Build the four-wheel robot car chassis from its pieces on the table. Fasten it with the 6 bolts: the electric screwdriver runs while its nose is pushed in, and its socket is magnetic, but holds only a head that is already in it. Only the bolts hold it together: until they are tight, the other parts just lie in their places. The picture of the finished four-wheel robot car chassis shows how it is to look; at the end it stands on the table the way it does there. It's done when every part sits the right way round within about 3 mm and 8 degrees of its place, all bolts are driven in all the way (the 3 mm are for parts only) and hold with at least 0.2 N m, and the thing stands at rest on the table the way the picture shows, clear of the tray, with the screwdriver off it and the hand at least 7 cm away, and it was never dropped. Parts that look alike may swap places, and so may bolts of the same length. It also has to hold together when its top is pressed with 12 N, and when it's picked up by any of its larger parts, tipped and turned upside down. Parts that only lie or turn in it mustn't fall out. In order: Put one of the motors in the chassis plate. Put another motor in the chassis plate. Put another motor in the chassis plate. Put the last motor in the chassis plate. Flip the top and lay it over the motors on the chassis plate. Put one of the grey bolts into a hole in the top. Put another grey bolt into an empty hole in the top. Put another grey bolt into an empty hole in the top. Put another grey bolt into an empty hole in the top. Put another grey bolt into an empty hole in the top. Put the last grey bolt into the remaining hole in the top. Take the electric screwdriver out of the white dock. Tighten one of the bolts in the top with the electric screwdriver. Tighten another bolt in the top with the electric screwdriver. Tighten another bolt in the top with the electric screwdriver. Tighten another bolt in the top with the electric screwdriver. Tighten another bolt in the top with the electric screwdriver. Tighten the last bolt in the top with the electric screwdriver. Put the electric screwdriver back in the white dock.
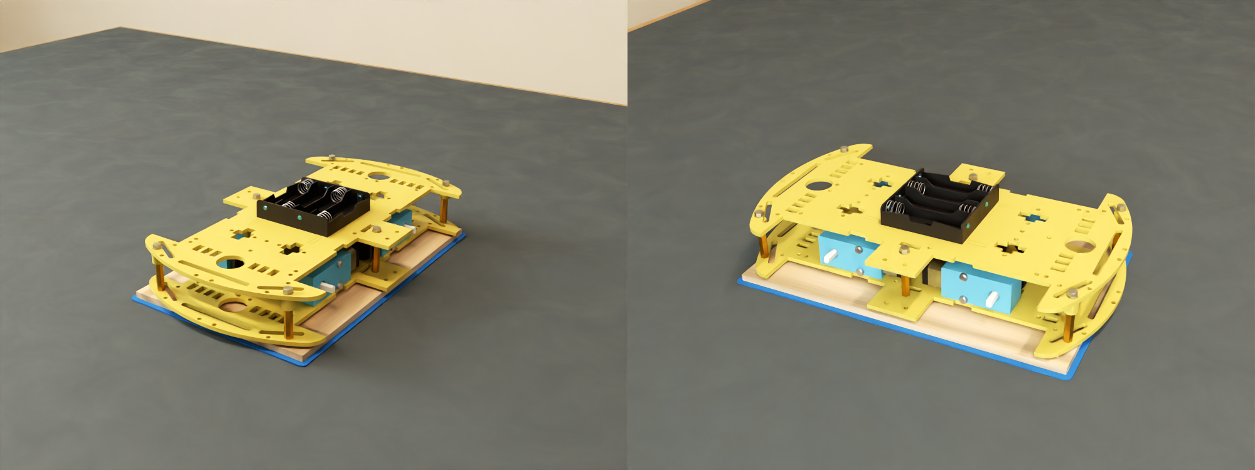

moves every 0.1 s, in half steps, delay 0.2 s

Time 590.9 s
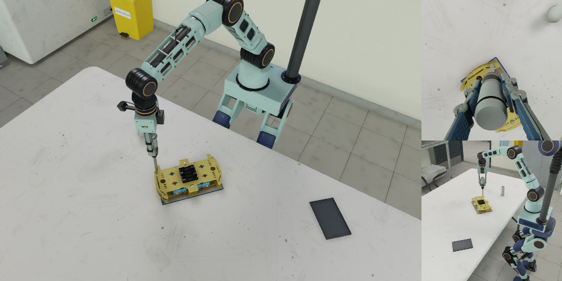C551 R455720420501600501504499600034e513626481

R499486502
R499474506
R493462521
R484464539
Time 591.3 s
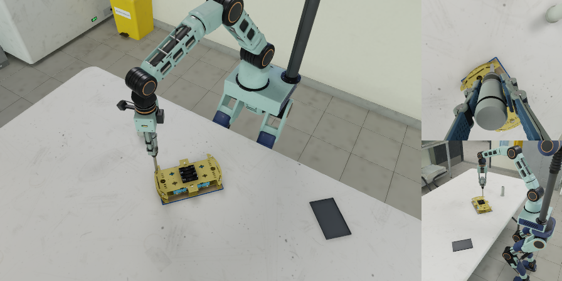C551 R455719420501600501504499600034e514625482

R475468559
R467464575
R466464586
R465466588
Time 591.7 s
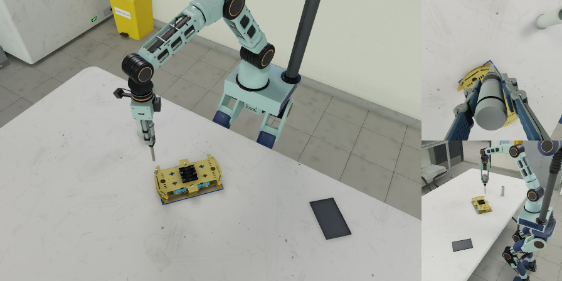C551 R451711430501600500504500600034e515621489

R464466590501500498500
R463464587499500497500
R465466588
R464466590
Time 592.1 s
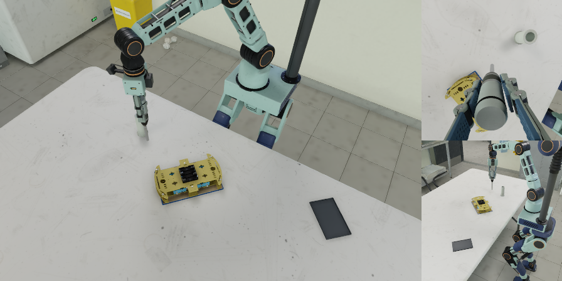C551 R443703449502600500504500600034e515617498

R467472584
R469482572
R476498558
R487516538500500500500
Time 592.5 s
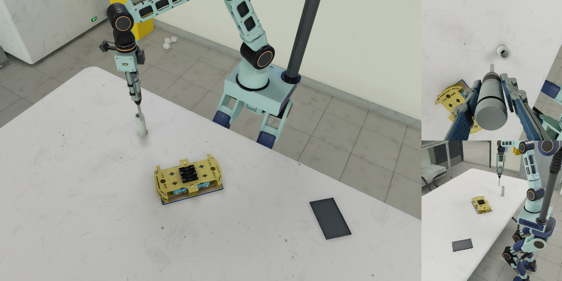C551 R436697468502600499504501600034e515616505

R494534520
R498546508
R499554502
R500556500
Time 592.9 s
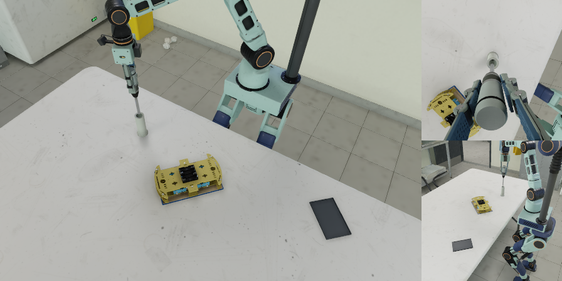C551 R433702475502600499503501600034e513616506

R500556500e486506501
R500554500
R500546500
R501534498
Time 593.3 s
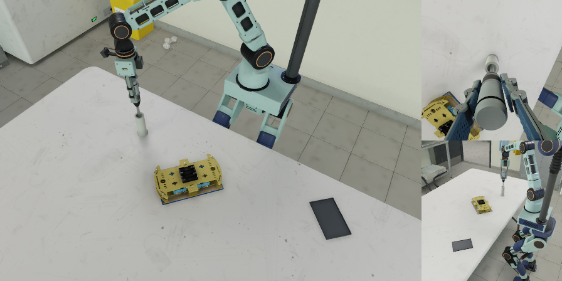C551 R433714475502600499503500600034e511617505

R503526499
R502522501
R500518500
R499518502
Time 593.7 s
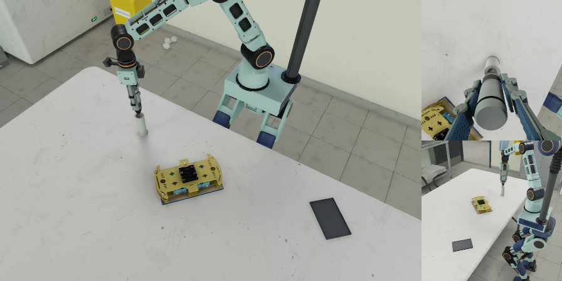C551 R433723475502600499503501600034e508619504

R502518501
R500514500
R500510500
R500506500
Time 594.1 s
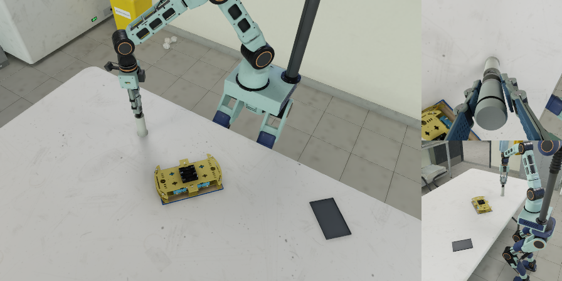C551 R433728475502600499504501600034e507620504

R500502500
hold
hold
hold
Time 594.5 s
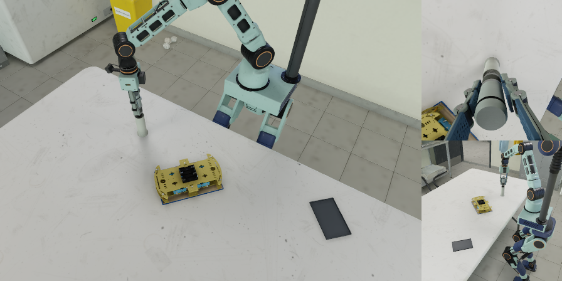C551 R433729475502600500504500600034e506620503

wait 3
R501502498500500500515
hold
R500500500500500500515
R499496502
R499490502500500500504
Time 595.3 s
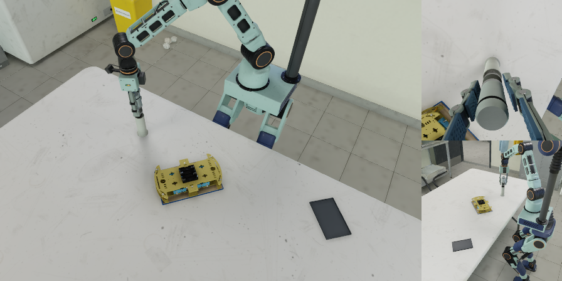C551 R433729475502600500503500600053e506621503

R500476500
R500462500
R500448500
R503438499500500500534
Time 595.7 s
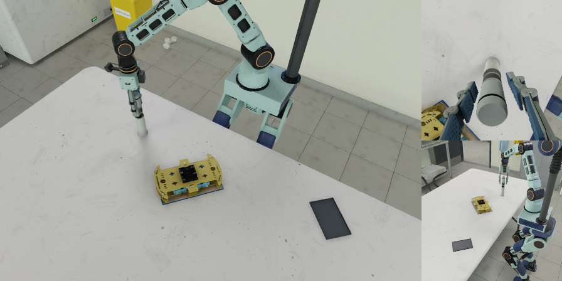C551 R433725475502600499503500600056e508619504

R501428498
R502426501
R501432503
R500440500
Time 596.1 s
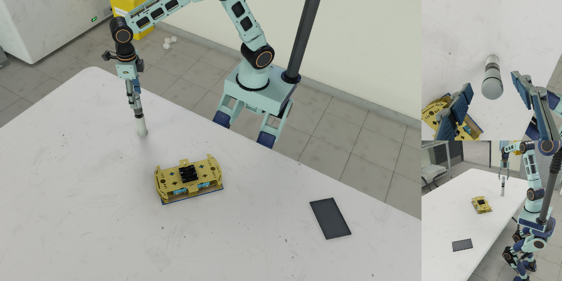C551 R433711475502600499503501600088e512616506

R500454500
R500470500
R500484500
hold
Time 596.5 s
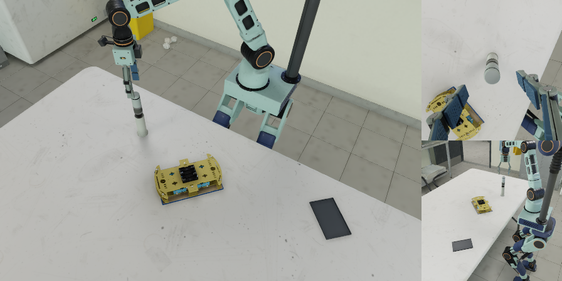C551 R433699475502600499503501600090e514615507

hold
hold
hold
hold
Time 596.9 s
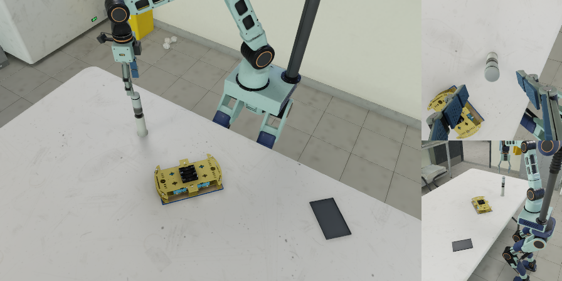C551 R433698475502600499503500600090e514615507

hold
hold
hold
hold
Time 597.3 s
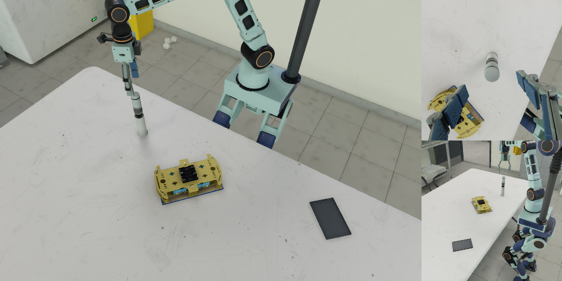C551 R433698475502600499503500600090e514615507

hold
hold
hold
hold
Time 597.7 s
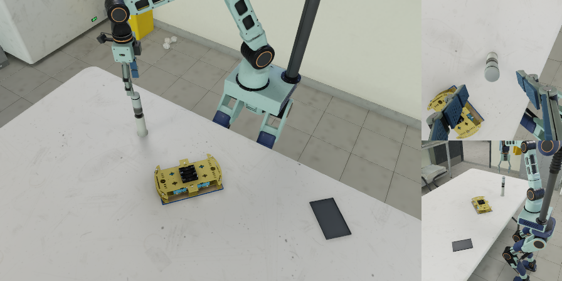C551 R433698475502600499503500600090e514615507

done
